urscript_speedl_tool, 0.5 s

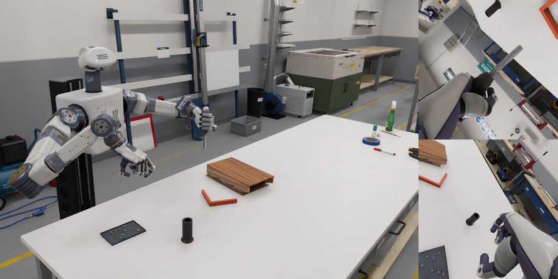R -241 556 1164, 0 100 -1, 100 0 -5, 30, tips 16 16 107, 16 79 108, 6 44 74, -10 40 66, -21 39 60. L 57 474 1566, 97 8 -21, 22 -20 95, 0, tips 35 -64 103, 20 -38 68, 5 -36 69, -9 -30 68, -21 -28 66. Base. Camera 815, 1 33 94, 100 -3 0

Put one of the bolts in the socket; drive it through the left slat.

speedl(in_tool([0.000, 0.000, 0.000, 0.00, 0.00, 0.00]), a=5) # right
rq_move(175) # right
set_thumb([0.000, 0.000, 0.000]) # right
set_index([0.000, 0.000, 0.000]) # right
set_middle([0.000, 0.000, 0.000]) # right
set_ring([0.000, 0.000, 0.000]) # right
set_little([0.000, 0.000, 0.000]) # right
speedl(in_tool([0.000, 0.000, 0.000, 0.00, 0.00, 0.00]), a=5) # left
rq_move(255) # left
set_thumb([0.000, 0.000, 0.000]) # left
set_index([0.000, 0.000, 0.000]) # left
set_middle([0.000, 0.000, 0.000]) # left
set_ring([0.000, 0.000, 0.000]) # left
set_little([0.000, 0.000, 0.000]) # left
set_base([-0.001, 0.001, 0.009])
